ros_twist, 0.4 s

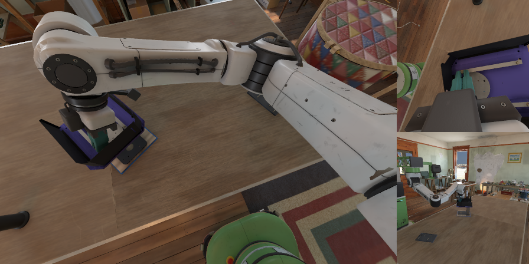R 677 372 154, -32 39 -86, 86 50 -10, 6. Base. Head -20 68. Camera 495 176 501, 34 -13 -93, -34 -94 0

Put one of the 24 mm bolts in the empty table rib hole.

twist: {linear: {x: 0.000, y: 0.000, z: 0.000}, angular: {x: 0.00, y: 0.00, z: 0.00}}
gripper: {position: 0.021}
cmd_vel: {linear: {x: 0.000, y: 0.000}, angular: {z: 0.000}}
head: {pan: 0.00, tilt: 0.00}
